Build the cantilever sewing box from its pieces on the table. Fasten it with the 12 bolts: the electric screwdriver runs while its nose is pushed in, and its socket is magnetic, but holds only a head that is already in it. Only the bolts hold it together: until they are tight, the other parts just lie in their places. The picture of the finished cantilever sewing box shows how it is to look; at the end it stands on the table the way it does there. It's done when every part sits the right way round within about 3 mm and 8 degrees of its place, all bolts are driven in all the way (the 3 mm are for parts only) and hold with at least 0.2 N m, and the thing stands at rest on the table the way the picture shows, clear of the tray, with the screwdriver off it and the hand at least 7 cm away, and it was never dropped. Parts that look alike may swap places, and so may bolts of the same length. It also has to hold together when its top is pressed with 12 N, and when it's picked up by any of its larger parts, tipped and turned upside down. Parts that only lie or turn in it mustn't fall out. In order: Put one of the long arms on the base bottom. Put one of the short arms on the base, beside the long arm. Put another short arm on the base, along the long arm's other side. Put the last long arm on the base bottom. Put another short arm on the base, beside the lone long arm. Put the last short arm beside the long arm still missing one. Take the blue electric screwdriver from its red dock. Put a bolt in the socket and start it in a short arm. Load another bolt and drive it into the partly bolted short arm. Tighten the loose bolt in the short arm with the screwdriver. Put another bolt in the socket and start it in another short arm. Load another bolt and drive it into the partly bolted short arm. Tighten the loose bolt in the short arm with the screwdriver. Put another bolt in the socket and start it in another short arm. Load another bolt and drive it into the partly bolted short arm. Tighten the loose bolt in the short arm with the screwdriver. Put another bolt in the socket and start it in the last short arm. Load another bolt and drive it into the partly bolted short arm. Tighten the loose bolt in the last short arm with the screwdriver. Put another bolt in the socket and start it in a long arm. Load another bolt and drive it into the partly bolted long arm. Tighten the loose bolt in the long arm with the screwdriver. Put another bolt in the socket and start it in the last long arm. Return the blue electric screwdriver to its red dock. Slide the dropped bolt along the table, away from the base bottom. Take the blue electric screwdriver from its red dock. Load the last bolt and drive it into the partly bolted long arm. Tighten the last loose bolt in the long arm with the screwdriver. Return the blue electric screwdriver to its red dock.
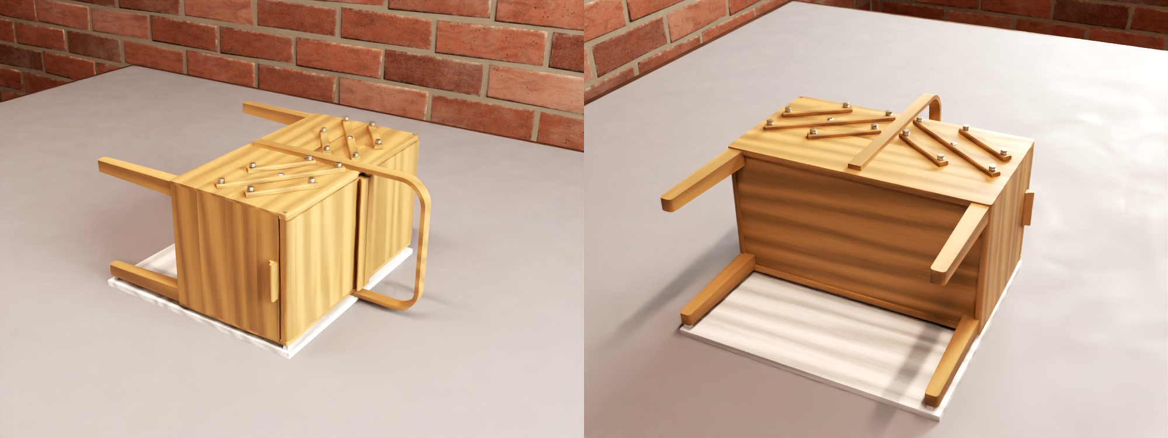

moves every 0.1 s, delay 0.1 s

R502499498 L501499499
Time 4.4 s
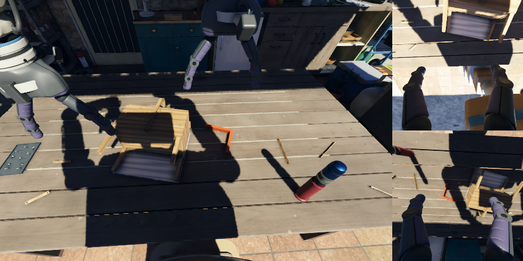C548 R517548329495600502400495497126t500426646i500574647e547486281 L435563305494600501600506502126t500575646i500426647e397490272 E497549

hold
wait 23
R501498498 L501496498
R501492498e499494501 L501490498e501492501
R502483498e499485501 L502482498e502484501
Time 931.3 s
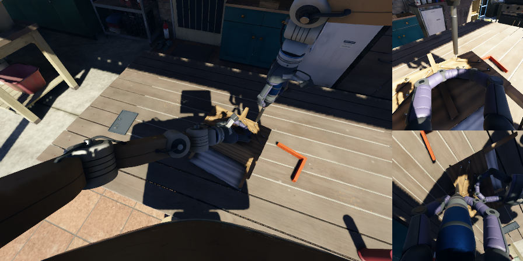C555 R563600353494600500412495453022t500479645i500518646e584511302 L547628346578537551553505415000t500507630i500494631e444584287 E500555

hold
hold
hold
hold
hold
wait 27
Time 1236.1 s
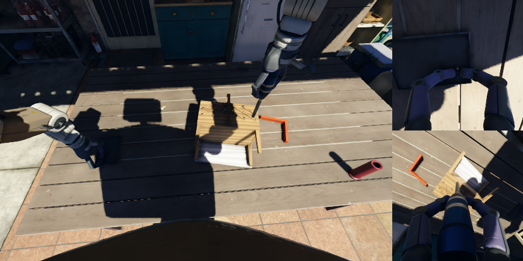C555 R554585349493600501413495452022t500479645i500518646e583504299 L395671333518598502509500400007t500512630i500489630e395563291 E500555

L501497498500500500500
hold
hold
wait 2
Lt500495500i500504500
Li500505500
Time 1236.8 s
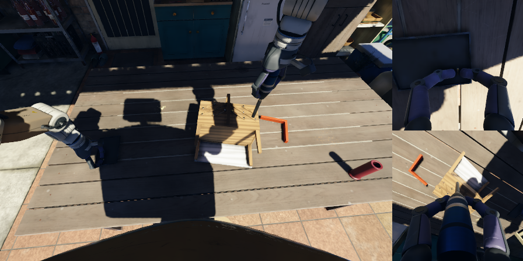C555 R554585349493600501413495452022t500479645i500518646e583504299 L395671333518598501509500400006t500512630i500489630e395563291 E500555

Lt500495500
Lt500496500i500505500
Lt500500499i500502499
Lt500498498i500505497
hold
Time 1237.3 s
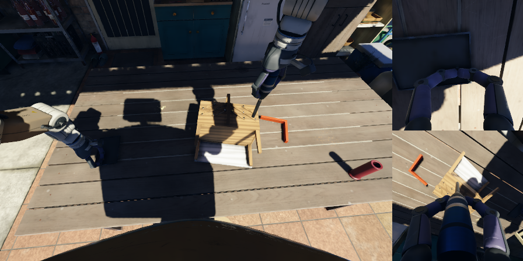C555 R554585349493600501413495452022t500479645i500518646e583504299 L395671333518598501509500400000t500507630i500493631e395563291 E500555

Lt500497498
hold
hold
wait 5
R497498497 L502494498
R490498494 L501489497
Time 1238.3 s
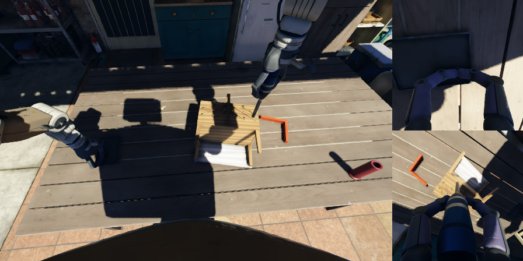C555 R553585349493600501412495452022t500479645i500518646e583504299 L395671333518598501509500400000t500507630i500493630e395563291 E500555

R483498492 L501481497501499503500
R478498490 L502471497501498508500t500497499
R476498490e480497500 L507464497502497509500
R476498489499500500500 L514460497504496508500
R477498489 L523464497506495503500i500505497
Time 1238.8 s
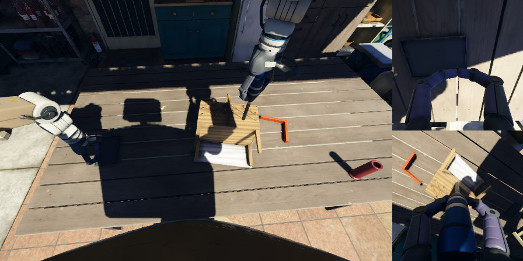C555 R542585345494600501412495452022t500479645i500518646e576502299 L397655332507600506513505401000t500507630i500493630e384550287 E500555

R476497490 L532473498506496495500e488487492
R476498490500500500500 L537482498506496489500
R476498490 L539486498506497487500
R479499491500500500500 L538487498506497487500
R483499492 L539487498506497486500
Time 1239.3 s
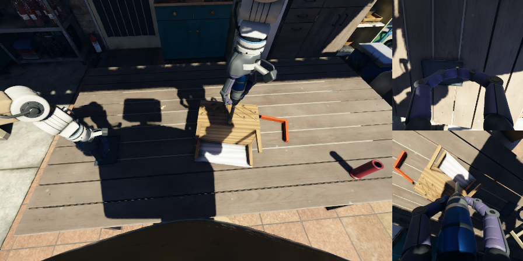C555 R530584341494600500412495452022t500479645i500518646e569502299 L413646332519597518520514403000t500507630i500493630e378546282 E500555

R489499494 L538487497506497486500
L537487497507497486500e495503491
L537487497507497486500
L537486498506498486500
L538487498506498486500
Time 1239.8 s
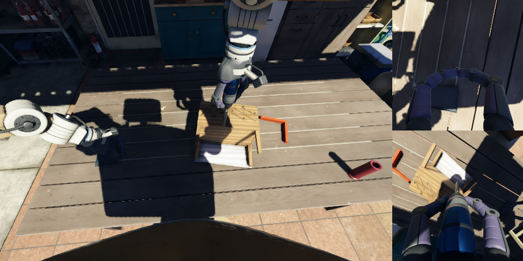C555 R526586339494600500412495452022t500479645i500518646e565504300 L433641332540587530530518406000t500507630i500493630e375550277 E500555

L538487497506497486500
L539488497506497486500
L539488498506498486500
L538488498506498486500e505513501
L538487498506498486500
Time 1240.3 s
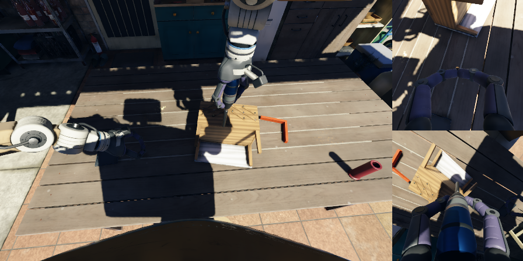C555 R526586339494600500412495452022t500479645i500518646e565504300 L453635332558572540538519410000t500507630i500493630e375555275 E500555

L538487498505498486500
L538487497505498486500
L538487497506498485500
L537488497506498485500
L538488498505498486500e516521505
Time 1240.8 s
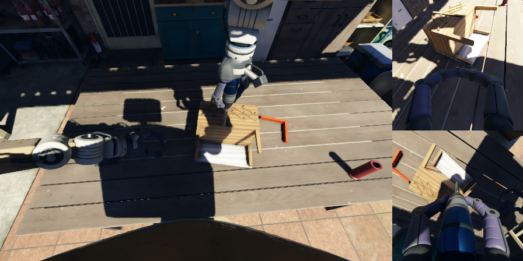C555 R526586339494600500412495452022t500479645i500518646e565503300 L473628331572551548546516413000t500507630i500493630e378564275 E500555

L539487498505498486500
L540487497505499486500
L539487497505499486500
L538487498505499486500
L537487498505499486500e528524502
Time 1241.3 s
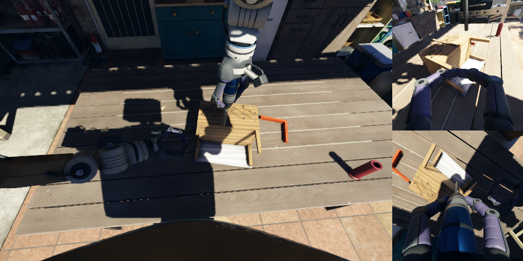C555 R526586339494600500412495452022t500479645i500518646e565503299 L493622331581528552552511415000t500507630i500494630e388576277 E500555

L537488499505499486500
L538490500504499487500
L537493502504499489500
L534495503503499491500e535516504
L532498506502500494500
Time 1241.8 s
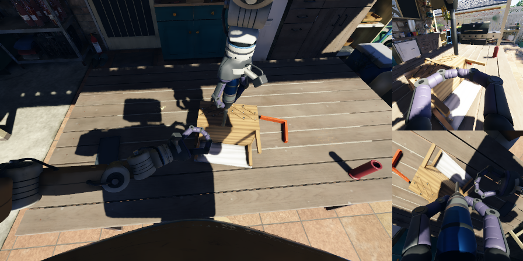C555 R526586339494600500412495452022t500479645i500518646e564503299 L514617332584504555555504416000t500507630i500494630e407589277 E500555

L529501509501500496500
L523503509
L519504507
L512503504
L505500501
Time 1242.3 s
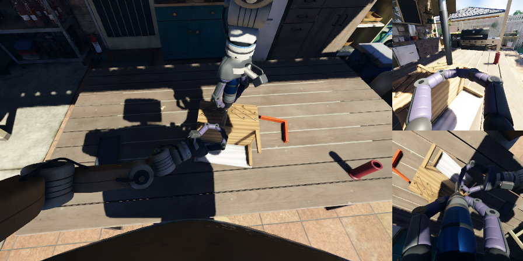C555 R525586339494600500412495452022t500479645i500518646e564503299 L525618336584500555555503416000t500507630i500494630e419592279 E500555

hold
hold
hold
L500499499
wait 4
L500498499501500500500
hold
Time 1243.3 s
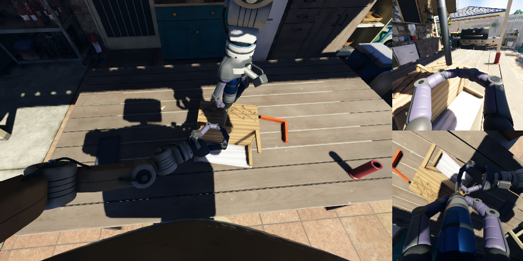C555 R526586339494600500412495452022t500479645i500518646e564503299 L526619337584500555555503416000t500507630i500494630e420592279 E500555

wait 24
L500499500
L499499502
R501498497 L498499503
R501498496 L498498503t500498499
L498498503
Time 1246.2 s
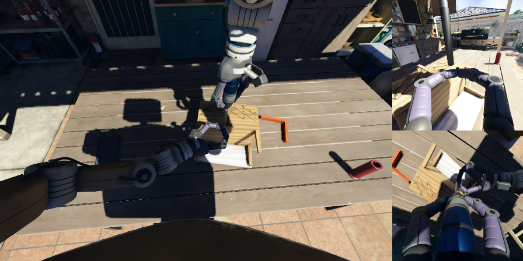C555 R526586339494600500412495452022t500479645i500518646e564503299 L525619338584500555555504416000t500507630i500494630e420592279 E500555

R500497497 L498498503
L498498502
hold
R501498498 L500498499
hold
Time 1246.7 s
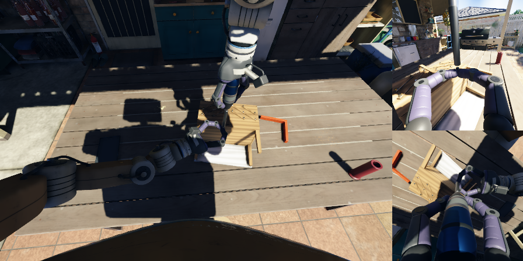C555 R526586339494600500412495452022t500479645i500518646e565503299 L524619339584500555555504416000t500507630i500494630e420592280 E500555

hold
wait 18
Li500505496
L500497499t500496497i500507495
L500496499i500508495
L500496499
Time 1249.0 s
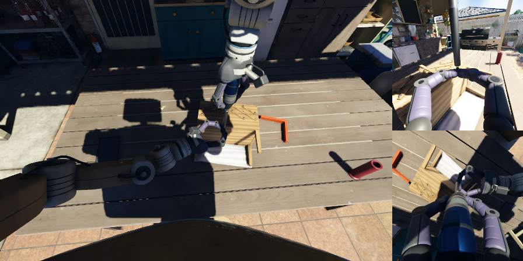C555 R526586339494600500412495452022t500479645i500518646e565503299 L525618339584500555555504416000t500507630i500494630e420592280 E500555

L500496499t500496498
L500496498
L500496498
hold
hold
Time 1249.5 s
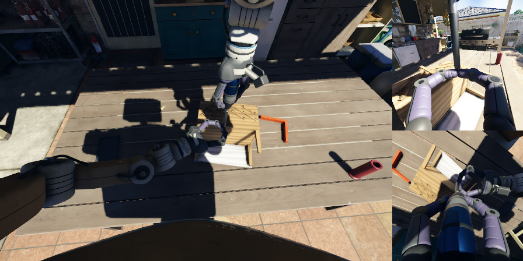C555 R526586339494600500412495452022t500480645i500518646e565503299 L525617339584500555555504416000t500506630i500494630e419591280 E500555

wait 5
R500499498500490499500
R499499498500469499500
R499498497500453500500e494491495
R500498497500445500500i500470485
R501498497500445500500
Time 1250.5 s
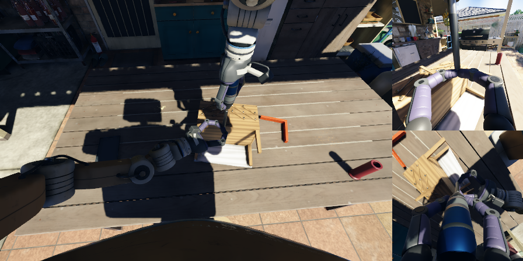C555 R524586338495600498437495423022t500479645i500518646e564501298 L525617339584500555555504416000t500507630i500494630e419591280 E500555

R501498497500445500500
R501497497500445501500
R501498496500444501500
R501498497500466500500 Lt500495497
R500498498500507500500 Li500507497
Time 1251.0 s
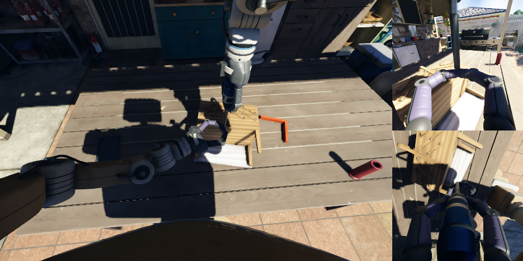C555 R523586336499600494531495405022t500479645i500518646e563496295 L525617339584500555555504416000t500506630i500495629e419591280 E500555

R499498499500541500500
R500498500500554501500
R501499500500555500500
R501498499499555500500 Lt500497499i500504498
R500498499499556500500
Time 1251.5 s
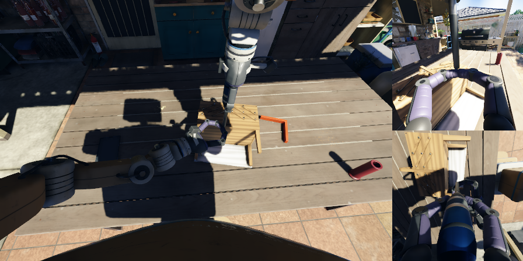C555 R524586338496600497475496403022t500479645i500518646e564499297 L524617339584500555555504416000t500506630i500496630e419591280 E500555

R500499499500555501500e499509505 L500499499t500497498i500505497
R500499499500545501500 Lt500496498i500506497
R500498499500525501500 Lt500496497i500507496
Lt500495497
R500498498
